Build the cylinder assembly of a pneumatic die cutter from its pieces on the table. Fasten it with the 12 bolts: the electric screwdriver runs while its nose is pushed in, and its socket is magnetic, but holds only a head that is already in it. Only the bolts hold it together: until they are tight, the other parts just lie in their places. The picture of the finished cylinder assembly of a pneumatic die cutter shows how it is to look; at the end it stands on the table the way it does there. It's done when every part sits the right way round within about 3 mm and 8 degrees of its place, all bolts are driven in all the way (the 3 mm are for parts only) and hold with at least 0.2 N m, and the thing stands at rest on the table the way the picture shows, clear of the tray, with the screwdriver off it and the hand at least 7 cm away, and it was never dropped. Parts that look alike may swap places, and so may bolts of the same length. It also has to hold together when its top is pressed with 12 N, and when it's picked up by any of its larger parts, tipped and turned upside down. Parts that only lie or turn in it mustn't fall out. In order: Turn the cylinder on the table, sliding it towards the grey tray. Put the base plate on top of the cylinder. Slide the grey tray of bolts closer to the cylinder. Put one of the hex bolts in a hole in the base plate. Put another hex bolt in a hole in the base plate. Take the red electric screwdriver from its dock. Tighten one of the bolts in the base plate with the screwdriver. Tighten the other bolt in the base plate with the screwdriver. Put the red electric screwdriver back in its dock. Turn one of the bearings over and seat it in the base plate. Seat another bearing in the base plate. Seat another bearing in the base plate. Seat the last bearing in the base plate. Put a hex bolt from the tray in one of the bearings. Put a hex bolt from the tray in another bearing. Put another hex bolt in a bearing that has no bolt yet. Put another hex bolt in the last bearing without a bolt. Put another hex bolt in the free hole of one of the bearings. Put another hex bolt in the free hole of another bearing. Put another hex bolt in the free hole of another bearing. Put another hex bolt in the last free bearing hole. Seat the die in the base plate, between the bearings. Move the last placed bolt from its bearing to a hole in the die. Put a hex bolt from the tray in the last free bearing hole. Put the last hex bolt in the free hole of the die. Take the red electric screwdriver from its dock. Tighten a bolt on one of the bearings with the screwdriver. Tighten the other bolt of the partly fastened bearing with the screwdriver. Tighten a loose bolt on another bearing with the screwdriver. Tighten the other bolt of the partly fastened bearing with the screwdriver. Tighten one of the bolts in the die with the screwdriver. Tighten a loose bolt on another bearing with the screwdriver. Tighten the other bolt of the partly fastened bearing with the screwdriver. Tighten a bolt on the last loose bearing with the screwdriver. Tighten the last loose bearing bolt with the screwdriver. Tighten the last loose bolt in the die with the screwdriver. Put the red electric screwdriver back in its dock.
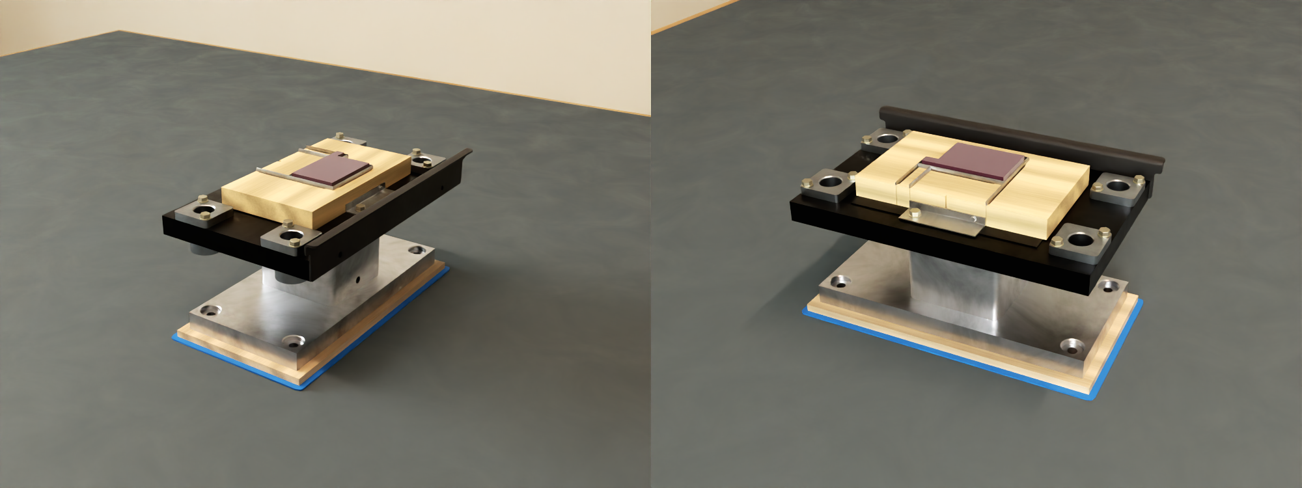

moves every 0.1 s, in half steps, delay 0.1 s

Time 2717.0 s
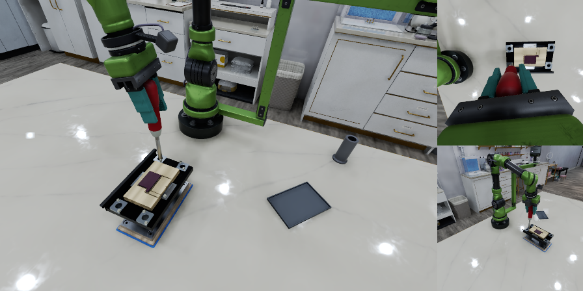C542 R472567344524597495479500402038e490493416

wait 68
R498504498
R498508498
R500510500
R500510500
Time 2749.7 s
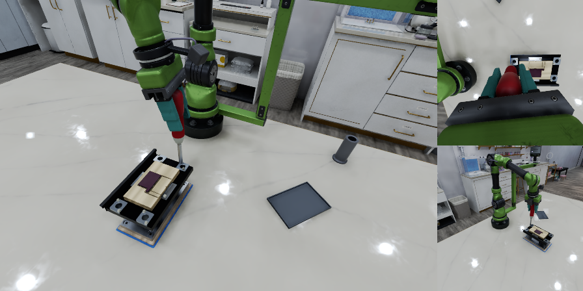C542 R485571344525597496479501402038e492493418

hold
R500508500
R500510500
hold
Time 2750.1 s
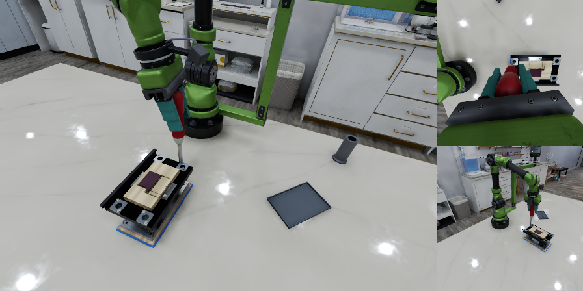C542 R485571344524597495479501402038e492493418

hold
hold
hold
hold
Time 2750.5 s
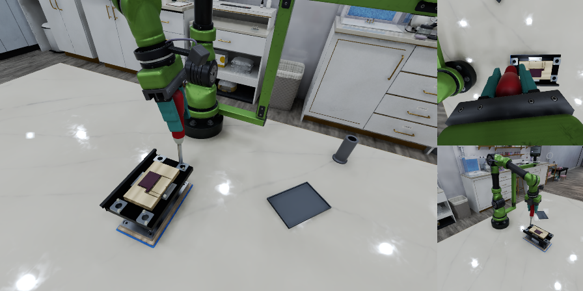C542 R485571344524597495479501402038e492493418

hold
hold
hold
R498510500
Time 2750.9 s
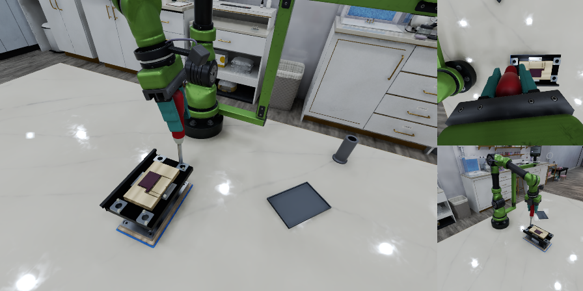C542 R485571344524597495479501402038e492493418

hold
hold
R500508500
hold
hold
